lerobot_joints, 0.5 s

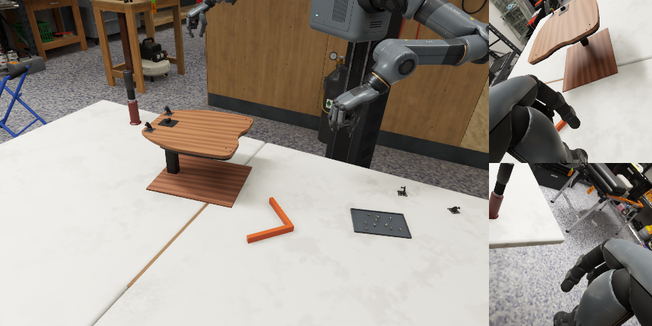R joints 30 124 -64 124 58 -22 65, 470 -504 1053, 0 -1 -100, 96 -27 0, 12, tips 17 26 123, 25 67 125, 6 44 75, -13 40 67. L joints -42 55 24 134 66 -55 -8, 374 411 972, 0 -1 -100, -94 33 -1, 13, tips 17 -26 123, 25 -67 125, 6 -44 75, -13 -40 66. Torso joints 744. Base. Camera 1032 1060 1406, -40 -74 -54, -89 46 2
{"right_j1.pos": 30.3, "right_j2.pos": 123.6, "right_j3.pos": -64.2, "right_j4.pos": 124.3, "right_j5.pos": 58.4, "right_j6.pos": -21.9, "right_j7.pos": 65.0, "right_grip.pos": 13, "right_thumb_x.pos": 16.8, "right_thumb_y.pos": 26.2, "right_thumb_z.pos": 122.9, "right_index_x.pos": 25.3, "right_index_y.pos": 66.7, "right_index_z.pos": 124.6, "right_middle_x.pos": 5.6, "right_middle_y.pos": 43.7, "right_middle_z.pos": 74.7, "right_ring_x.pos": -13.1, "right_ring_y.pos": 40.0, "right_ring_z.pos": 66.7, "left_j1.pos": -42.3, "left_j2.pos": 55.4, "left_j3.pos": 23.7, "left_j4.pos": 134.3, "left_j5.pos": 65.7, "left_j6.pos": -54.8, "left_j7.pos": -8.0, "left_grip.pos": 14, "left_thumb_x.pos": 16.8, "left_thumb_y.pos": -25.8, "left_thumb_z.pos": 123.2, "left_index_x.pos": 25.4, "left_index_y.pos": -67.4, "left_index_z.pos": 125.2, "left_middle_x.pos": 5.6, "left_middle_y.pos": -43.9, "left_middle_z.pos": 74.5, "left_ring_x.pos": -13.1, "left_ring_y.pos": -40.2, "left_ring_z.pos": 66.3, "t1.pos": 744.1, "forward.pos": 0.0, "left.pos": 0.0, "turn_left.pos": 0.0}

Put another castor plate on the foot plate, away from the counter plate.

{"right_j1.pos": 30.3, "right_j2.pos": 123.6, "right_j3.pos": -64.1, "right_j4.pos": 124.3, "right_j5.pos": 58.3, "right_j6.pos": -22.0, "right_j7.pos": 65.0, "right_grip.pos": 13, "right_thumb_x.pos": 16.8, "right_thumb_y.pos": 26.2, "right_thumb_z.pos": 123.0, "right_index_x.pos": 25.5, "right_index_y.pos": 66.3, "right_index_z.pos": 124.6, "right_middle_x.pos": 5.6, "right_middle_y.pos": 43.9, "right_middle_z.pos": 74.4, "right_ring_x.pos": -13.1, "right_ring_y.pos": 40.0, "right_ring_z.pos": 66.8, "left_j1.pos": -54.1, "left_j2.pos": 47.5, "left_j3.pos": 28.3, "left_j4.pos": 127.7, "left_j5.pos": 77.3, "left_j6.pos": -49.8, "left_j7.pos": -32.9, "left_grip.pos": 14, "left_thumb_x.pos": 16.9, "left_thumb_y.pos": -25.9, "left_thumb_z.pos": 123.2, "left_index_x.pos": 25.3, "left_index_y.pos": -67.2, "left_index_z.pos": 124.8, "left_middle_x.pos": 5.6, "left_middle_y.pos": -43.9, "left_middle_z.pos": 74.4, "left_ring_x.pos": -13.3, "left_ring_y.pos": -40.2, "left_ring_z.pos": 66.1, "t1.pos": 744.2, "forward.pos": 0.0, "left.pos": 0.0, "turn_left.pos": 0.0}
